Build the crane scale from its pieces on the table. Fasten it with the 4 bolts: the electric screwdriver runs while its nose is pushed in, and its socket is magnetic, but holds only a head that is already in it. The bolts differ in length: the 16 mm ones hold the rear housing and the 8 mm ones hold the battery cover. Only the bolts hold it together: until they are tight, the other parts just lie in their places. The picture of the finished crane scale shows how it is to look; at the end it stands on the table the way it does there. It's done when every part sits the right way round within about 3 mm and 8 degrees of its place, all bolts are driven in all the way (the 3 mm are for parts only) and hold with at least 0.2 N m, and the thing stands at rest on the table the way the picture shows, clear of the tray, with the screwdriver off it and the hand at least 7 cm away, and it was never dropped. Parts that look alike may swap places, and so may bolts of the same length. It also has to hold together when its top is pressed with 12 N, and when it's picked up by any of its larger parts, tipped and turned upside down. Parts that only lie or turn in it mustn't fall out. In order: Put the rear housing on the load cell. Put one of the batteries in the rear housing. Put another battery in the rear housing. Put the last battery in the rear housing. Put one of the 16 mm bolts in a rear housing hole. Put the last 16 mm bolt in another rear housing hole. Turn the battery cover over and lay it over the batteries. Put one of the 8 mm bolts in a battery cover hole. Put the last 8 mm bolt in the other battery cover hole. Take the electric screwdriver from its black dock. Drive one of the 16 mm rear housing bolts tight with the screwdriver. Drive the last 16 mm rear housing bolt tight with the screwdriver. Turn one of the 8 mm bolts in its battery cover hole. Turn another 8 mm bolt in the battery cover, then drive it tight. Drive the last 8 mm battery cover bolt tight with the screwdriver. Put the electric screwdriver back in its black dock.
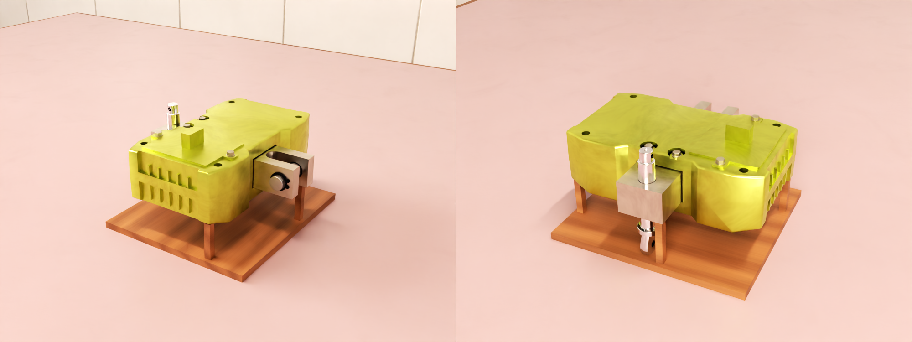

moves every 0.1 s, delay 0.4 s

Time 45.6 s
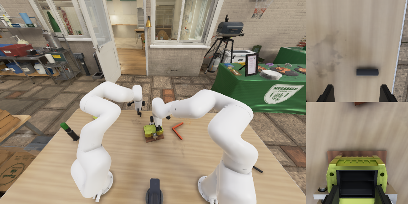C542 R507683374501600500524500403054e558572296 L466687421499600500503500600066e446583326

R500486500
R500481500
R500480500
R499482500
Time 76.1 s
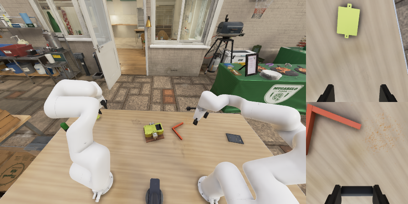C542 R587674381501600500562499578047e633585289 L379675414499600499538501592065e423577325

R448498498500481500500 L476516503501502500500
R449499495501482500500 L489513504500502500500
R446498493501482501500 L495510502
R447499491500482500500e480504526
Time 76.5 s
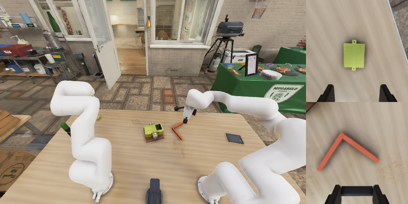C542 R565672384501600500538499593047e628585302 L359680418499600499547501588065e416584335

R449500489500482500500 L501502500
R451501487500482500500
R456503488501484501500 L500500500
R466508490500487501500
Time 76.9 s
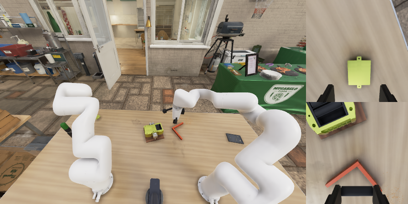C542 R542672382501600501511499599047e620586314 L352686419499600499550501587065e412589339

R477511493500492500500
R488511496500496500500
R494509499501498501500
R499505501
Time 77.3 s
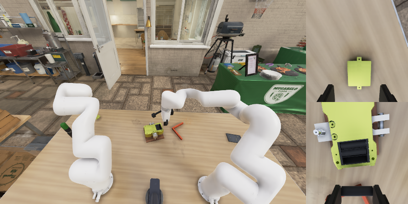C542 R521672378501600500485500599047e610588323 L353686419499600499550501587065e412589339

hold
R500500500
hold
hold
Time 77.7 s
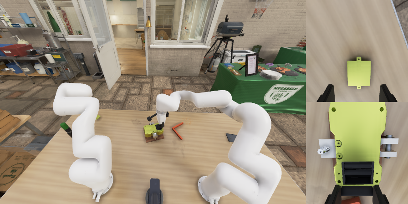C542 R514676376501600501477499597047e606589327 L353686419499600499550501587065e412589339

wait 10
R500501500
R500502500
R500504500
R500505500
R500506500
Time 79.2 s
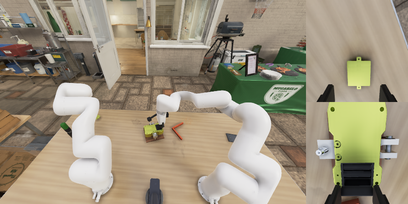C542 R514677376500600501477499597047e606590327 L353686419499600499550501587065e412589339

R500505500
R499505500
R499505500
R500506500
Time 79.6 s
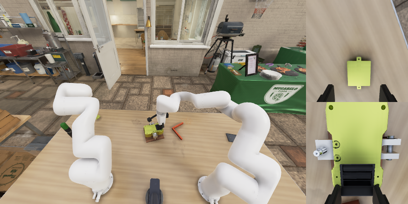C542 R514679376500600501477499597047e606590328 L353686419499600499550501587065e412589339

R500505500
R500505500
R500500500
hold
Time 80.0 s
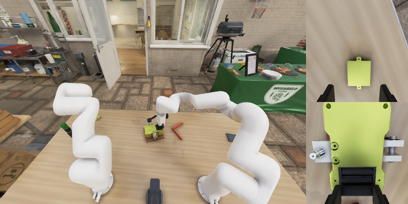C542 R514681376500600501477499597047e606591328 L353686419499600499550501587065e412589339

hold
hold
hold
hold
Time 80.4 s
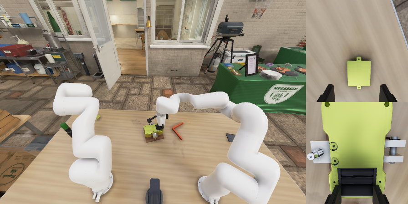C542 R514682376500600501477499597047e606591329 L353686419499600499550501587065e412589339

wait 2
R500501500
R500502501
R500503501
R500506501
R500508500500500500500
R500499500
R500494500
hold
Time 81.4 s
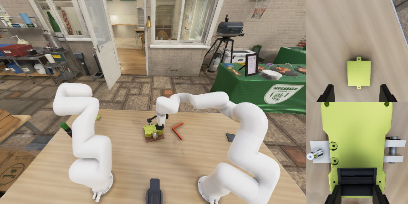C542 R514682376500600501476499597047e606591329 L353686419499600499550501587065e412589339

hold
hold
hold
hold
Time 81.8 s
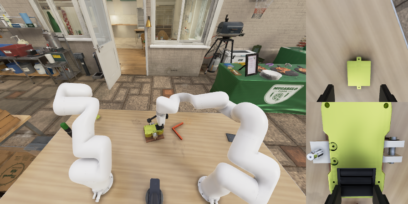C542 R514682376500600501477499597047e606591329 L353686419499600499550501587065e412589339

hold
R500500501
R499501501
R499504500
R500506500
R500506500
hold
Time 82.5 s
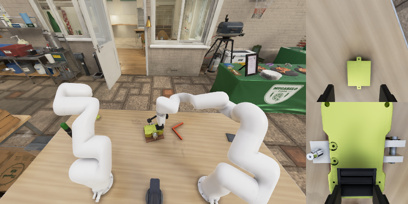C542 R514682376500600501477499597047e606591329 L353686419499600499550501587065e412589339

R500503500
hold
R500500500500500500500
hold
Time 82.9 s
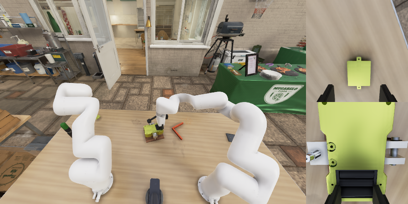C542 R514683376500600500476500597047e605592330 L353686419499600499550501587065e412589339

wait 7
R501500499
hold
R500500498
R500500499500500499500
R500500499
hold
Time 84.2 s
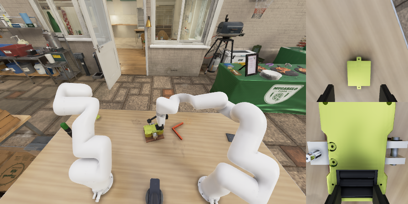C542 R514683376500600500476500597047e605592330 L353686419499600499550501587065e412589339

hold
hold
R500500500500500500515
R500500500500500500507
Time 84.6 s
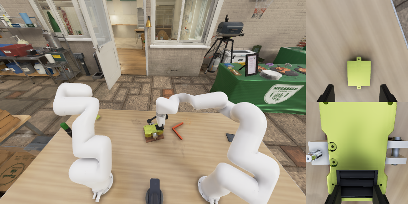C542 R514683376501600500476500597047e605591330 L353686419499600499550501587065e412589339

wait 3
R500497500
R500494500
R500488500
R500483501
